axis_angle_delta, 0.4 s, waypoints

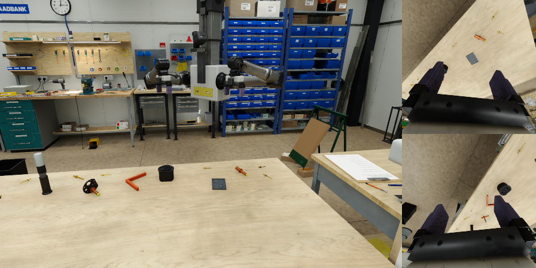R 516 40 470, 0 0 -100, 0 100 0, 94. L 356 495 480, 0 0 -100, 0 100 0, 94. Base. Camera 1495 1293 689, -69 -65 -32, -68 73 -1

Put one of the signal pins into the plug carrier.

right position: 0.0 0.0 0.0
left position: 2.8 3.6 -7.9; rotation: -0.13 -0.16 0.98 26.9
base: 0.0 0.0 0.0
